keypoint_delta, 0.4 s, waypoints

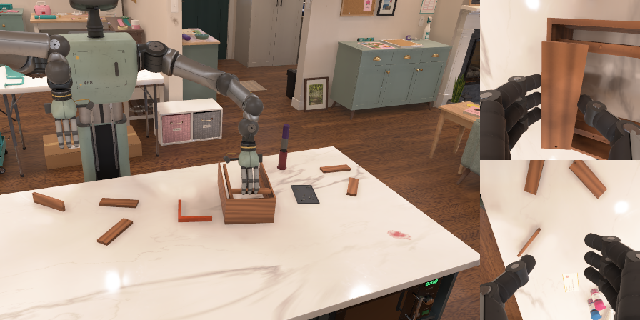R -556 625 1301, 0 100 -1, 38 -1 -92, 58, tips 0 -39 145, 23 37 146, 0 37 146, -23 37 147. L 76 826 1360, 5 95 -32, -13 32 94, 39, tips 0 29 144, 23 -28 146, 0 -28 146, -23 -28 146. Base. Camera 1729, 2 46 89, 100 -5 0

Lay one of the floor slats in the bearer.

R500500500498500504502500496t500500500i500500500m500500500r500500500 L500508500503495485499505514t500490498i500505499m500505499r500505499 B500500500
